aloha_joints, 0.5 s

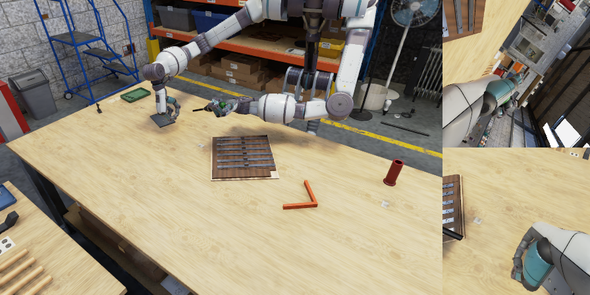R joints 31 57 -13 86 70 -91 20, 553 -523 86, -58 34 -74, 77 -8 -63, 0, tips 24 49 133, 28 65 135, 9 55 83. L joints 56 7 -85 90 -76 -67 -99, 636 -256 297, 42 -38 82, -89 -3 45, 0, tips 85 -117 98, 31 -55 96, 7 -48 87. Torso joints 525. Base. Camera 1591 313 844, -70 -39 -60, -47 88 -3
[0.974, 0.126, -1.487, 1.563, -1.333, -1.166, -1.727, 0.00, 0.085, -0.117, 0.098, 0.031, -0.055, 0.096, 0.007, -0.048, 0.087, 0.549, 0.987, -0.230, 1.500, 1.228, -1.587, 0.347, 0.00, 0.024, 0.049, 0.133, 0.028, 0.065, 0.135, 0.009, 0.055, 0.083, 0.525, 0.000, 0.000, 0.000]

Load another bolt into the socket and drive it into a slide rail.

[0.974, 0.126, -1.485, 1.566, -1.328, -1.166, -1.730, 0.00, 0.083, -0.117, 0.098, 0.031, -0.055, 0.092, 0.007, -0.050, 0.083, 0.507, 0.980, -0.193, 1.686, 1.187, -1.544, 0.534, 0.00, 0.025, 0.051, 0.132, 0.028, 0.064, 0.135, 0.009, 0.055, 0.084, 0.525, 0.000, 0.000, 0.000]
